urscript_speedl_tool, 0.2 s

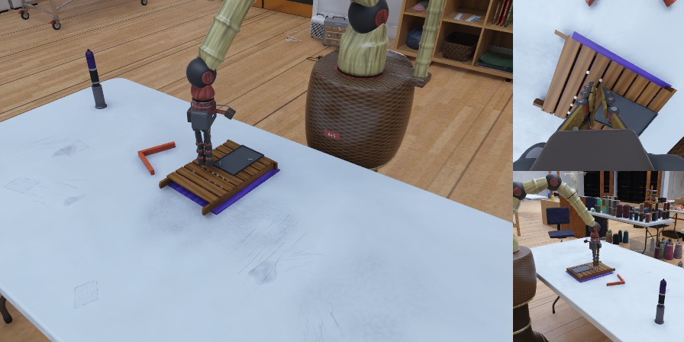R -153 749 1131, -1 100 0, 20 0 98, 11. Base. Camera 828, 0 58 82, 100 0 0

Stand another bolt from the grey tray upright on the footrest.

speedl(in_tool([-0.141, 0.063, -0.007, 0.01, -0.01, -1.29]), a=5)
rq_move(234)
set_base([0.000, 0.000, 0.00])
